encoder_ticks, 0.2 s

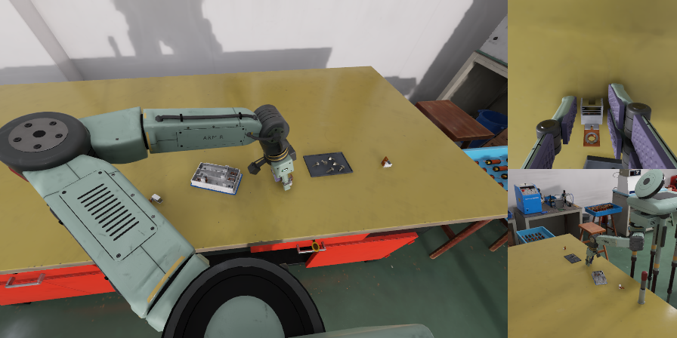R joints -53 105 92 131 -100 -64 -1, 595 -144 24, 6 -25 -97, 97 24 0, 31. Torso joints 576. Base. Camera 232 -8 541, 63 -7 -77, -11 -99 0
1450,3243,3100,3534,912,1325,2041,31,576,0,0,2048

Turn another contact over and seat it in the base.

1450,3243,3099,3535,912,1325,2040,11,576,0,0,2048
